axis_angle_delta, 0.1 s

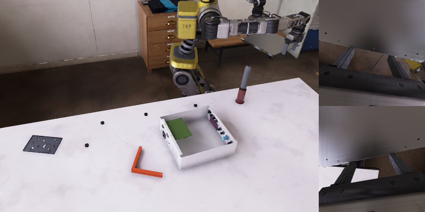R 568 0 893, -5 5 -100, 81 59 -1, 84. L 400 229 892, 4 -6 -100, -80 -59 0, 84. Base. Camera -130 -1533 1710, -5 76 -65, 100 6 0

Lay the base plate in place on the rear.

right position: -0.9 2.3 0.2; rotation: 0.73 0.42 0.55 2.7
left position: 0.2 -0.1 0.5; rotation: -0.67 -0.61 0.42 2.4
base: -2.2 -0.2 6.7
